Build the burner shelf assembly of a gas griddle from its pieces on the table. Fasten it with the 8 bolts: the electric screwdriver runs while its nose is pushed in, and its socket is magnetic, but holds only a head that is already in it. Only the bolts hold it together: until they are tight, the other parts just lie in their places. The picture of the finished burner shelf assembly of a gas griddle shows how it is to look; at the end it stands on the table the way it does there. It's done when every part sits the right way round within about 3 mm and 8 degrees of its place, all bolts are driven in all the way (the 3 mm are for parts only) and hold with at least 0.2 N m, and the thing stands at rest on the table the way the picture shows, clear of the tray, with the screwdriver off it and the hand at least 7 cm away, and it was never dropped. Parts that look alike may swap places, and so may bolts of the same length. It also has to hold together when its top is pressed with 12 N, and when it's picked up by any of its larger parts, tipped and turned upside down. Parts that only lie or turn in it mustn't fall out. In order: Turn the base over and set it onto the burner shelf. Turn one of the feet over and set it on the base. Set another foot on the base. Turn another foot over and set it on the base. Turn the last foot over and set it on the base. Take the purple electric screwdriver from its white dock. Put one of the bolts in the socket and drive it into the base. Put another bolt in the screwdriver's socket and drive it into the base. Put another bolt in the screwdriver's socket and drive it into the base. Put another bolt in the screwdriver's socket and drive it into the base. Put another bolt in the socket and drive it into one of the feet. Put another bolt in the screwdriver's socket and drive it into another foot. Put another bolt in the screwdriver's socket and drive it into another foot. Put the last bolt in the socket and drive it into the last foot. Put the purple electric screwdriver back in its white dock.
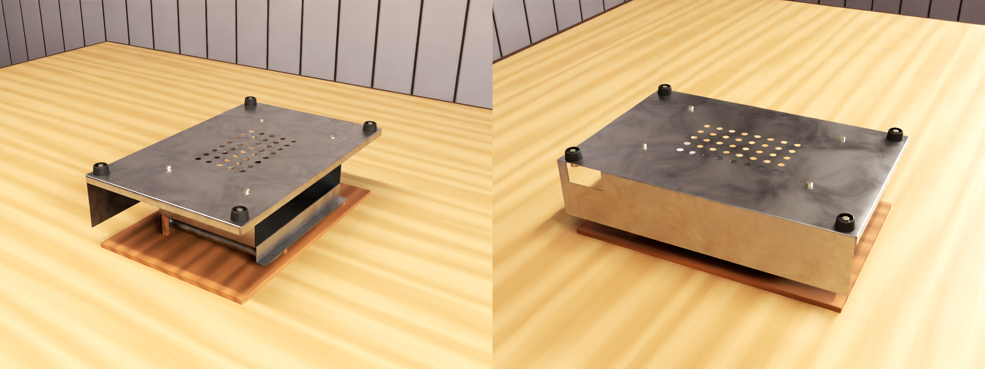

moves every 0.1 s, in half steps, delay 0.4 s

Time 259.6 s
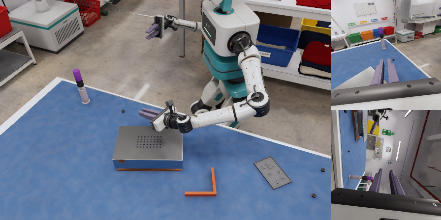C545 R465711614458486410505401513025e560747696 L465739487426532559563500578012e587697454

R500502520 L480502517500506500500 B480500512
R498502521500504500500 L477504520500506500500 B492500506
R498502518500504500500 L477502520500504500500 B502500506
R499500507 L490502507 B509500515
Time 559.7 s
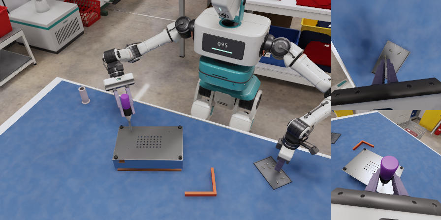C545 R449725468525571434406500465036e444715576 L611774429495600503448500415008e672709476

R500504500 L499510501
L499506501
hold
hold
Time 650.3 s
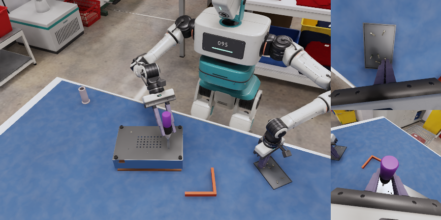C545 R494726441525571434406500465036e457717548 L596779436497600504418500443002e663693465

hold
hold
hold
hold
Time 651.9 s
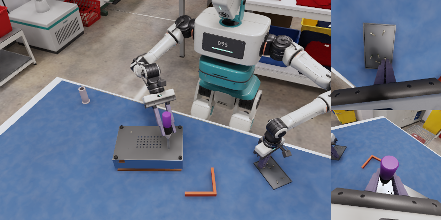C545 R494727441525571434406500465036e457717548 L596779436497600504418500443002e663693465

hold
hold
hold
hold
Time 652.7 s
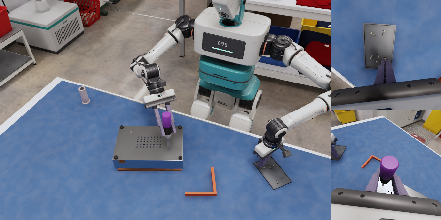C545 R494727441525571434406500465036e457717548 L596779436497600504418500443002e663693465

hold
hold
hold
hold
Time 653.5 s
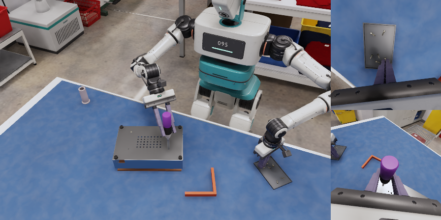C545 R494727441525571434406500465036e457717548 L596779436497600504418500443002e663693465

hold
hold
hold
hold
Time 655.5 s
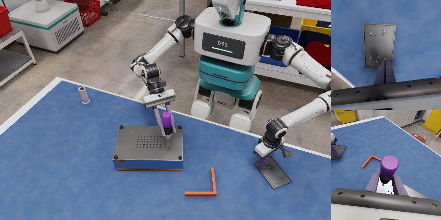C545 R494727441525571434406500465036e457717548 L596779436497600504418500443002e663693465

R499510501 L484458501496512501500
L465458507493520501500
L438470514490534504500e469488480
L418480517486544506500
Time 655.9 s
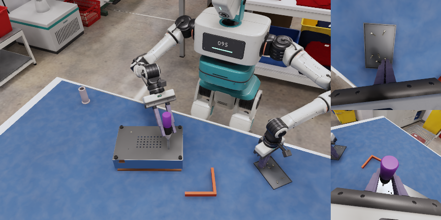C545 R494727441525571434406500465036e457717548 L596778436498600505418501443002e663693465

L405482518484548510500
R499510501 L401482519484548513500
L405480521484550515500
R500512500 L408474521486552517500
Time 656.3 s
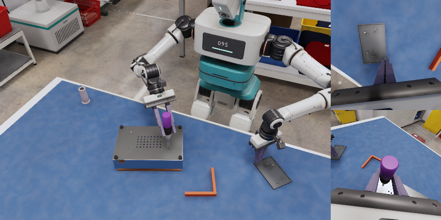C545 R494727441525571434406500465036e457717548 L588770438496600500410496457002e661690463

L408470521486552520500
L407468522486552523500e475494491
L407464522486552525500
L407462522484552527500
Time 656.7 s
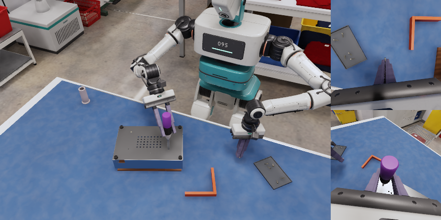C545 R494727441525571434406500465036e457718548 L567765442486599491401485495002e651691458

L407466522484550527500
L407466525483550528500
L408468526480550531500
L407472525477550531500e473512496
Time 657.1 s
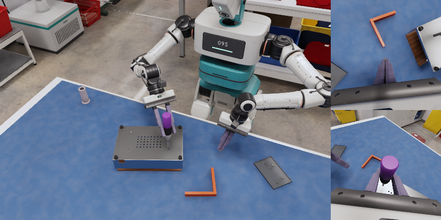C545 R494727441525571434406500465036e457717548 L546758447466593489411472536002e644690456

L402476523474550531500
L399480523472550531500
L401488525469548531500
L404498528466548531500
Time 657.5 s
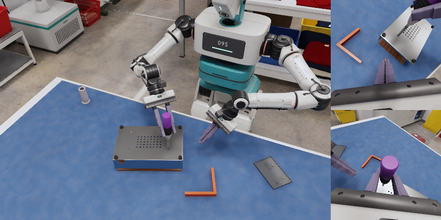C545 R494728441525571434406500465036e457717548 L526750452444583495439464571002e639693454

L404504531463546531500
L412510528464540527500
L435520519472530520500
L460530511483518511500e469524505
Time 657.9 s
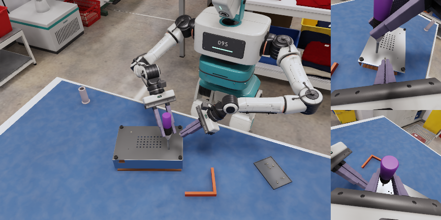C545 R494728441525571434406500465036e457717548 L504746458427568504480472594002e628697453

L483532503493508507500
L496528499499502501500
L500520500
L500514500
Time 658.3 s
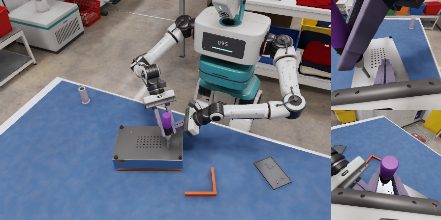C545 R494728441525571434406500465036e457717548 L485748464417555513513497599002e616705455

L501508499
L501506499
hold
hold
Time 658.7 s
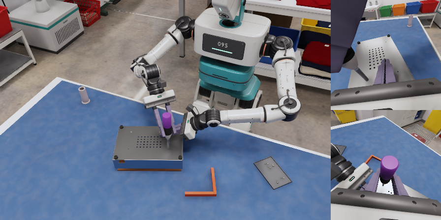C545 R494727441525571434406500465036e457718547 L483754464417553514517500599002e614708456

hold
hold
hold
hold
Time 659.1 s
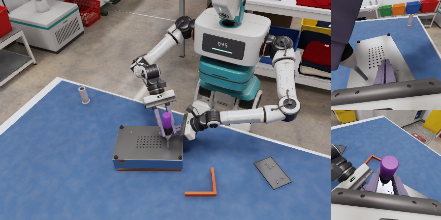C545 R494727441525571434406500465036e457718547 L483755464417553514517500599002e614709456

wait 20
R499506501 L500506500
R499500501 L499508501
R499496501 L499510501
R500494503 L499512501
R499488504
R499484504
R499482504
hold
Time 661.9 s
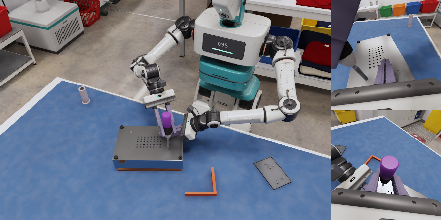C545 R494727441525571434406500465036e457718547 L483755464416553514517500599002e614709456

hold
hold
hold
hold
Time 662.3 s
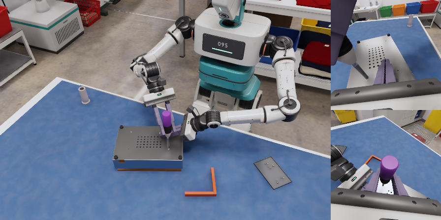C545 R493725442525572435406500465036e457716547 L483755464416553514517500599002e614709456

hold
hold
hold
hold
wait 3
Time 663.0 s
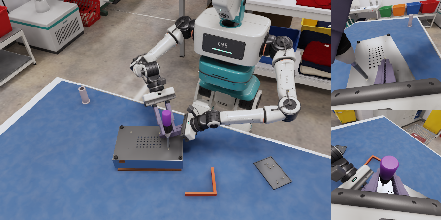C545 R494725442525572435406500465036e457716547 L483755464416553514517500599002e614709456

hold
hold
hold
hold
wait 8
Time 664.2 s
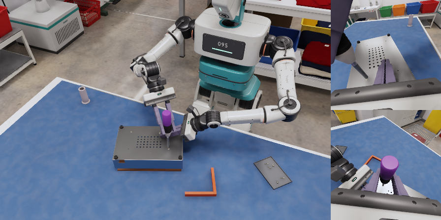C545 R494725442525572435406500465036e457716547 L483755464416553514517500599002e614709456

hold
hold
hold
hold
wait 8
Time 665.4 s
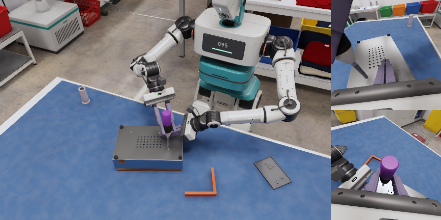C545 R494725442525572435406500465036e457716547 L483755464416553514517500599002e614709456

hold
R500494500
R500486500
R500480497
R499480499
R499472499
R499462499
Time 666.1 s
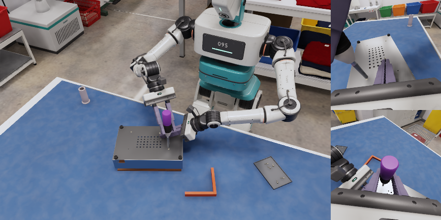C545 R494724442525572435406500465036e457716547 L483755464416553514517500599002e614709456

R500468500 L500506503
R500484500 L500496503
L511482500501500499500
L527466493503500503500
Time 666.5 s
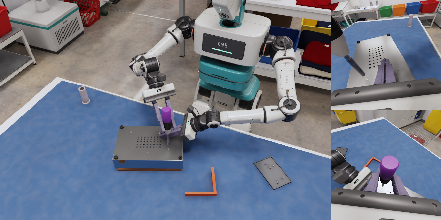C545 R494719441525572435406500465036e457713545 L483755464416553514517500599002e614709456

R506490500 L551462480504500507500
R514482500 L572470471506500509500
R538482496 L584482465504500513500
R567488490 L582492464501498516500
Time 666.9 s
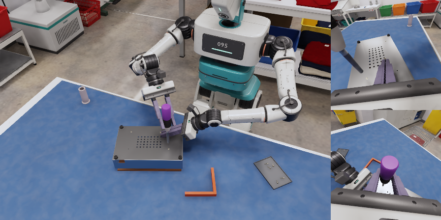C545 R494716441525572435406500465036e457711543 L485753464417553514516499599002e615708456

R588490486 L581502459497496517500
R600488485 L582512455496496518500
R608488486 L585518455494492520500
R606490488 L588522455496488521500
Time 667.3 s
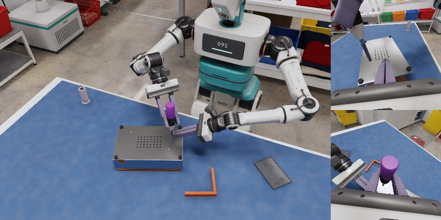C545 R500713440525572435406500465036e458710541 L501747457413546515516498599002e632709456

R600492491 L588520461498482518500
R595494491499498499500 L589516465501478518500
R578502491 L578510474504478516500
R552514493 L560508481504482510500
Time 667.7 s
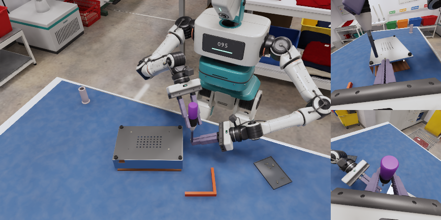C545 R522711437524572435406500465036e467708531 L520750448406534509510503599002e651717465

R527520496 L534506489503488506500
R510518499 L513504496
R501510499 L501500499
R500506500
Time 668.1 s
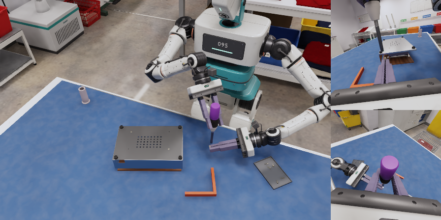C545 R541711435525571435407500464036e478706522 L538753441403522494494501600002e667724480

R499504501
hold
hold
hold
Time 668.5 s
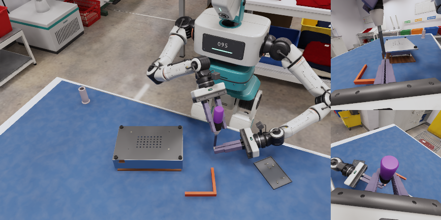C545 R543715434525571434407500464036e480708522 L541753440403520491491500600002e670725484

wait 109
R500500500
R500510503
R500518503
R500518500
R499514499
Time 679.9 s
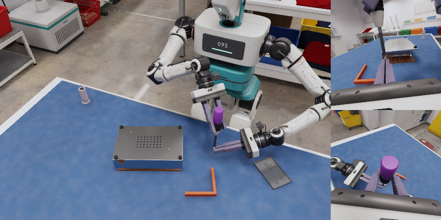C545 R543715435525571435407500464036e480709522 L541753440403520491491500600002e670725484

R499510499
R497510500
R497508500 L499492501500500503500
R497508500
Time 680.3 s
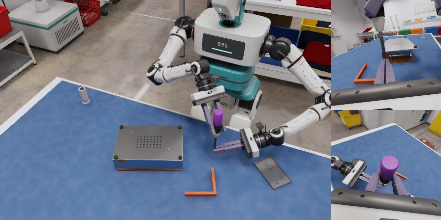C545 R543719435525571434407500464036e480711523 L541754440403521491491500600002e670725484

R500508500
R500510500
hold
R500508500
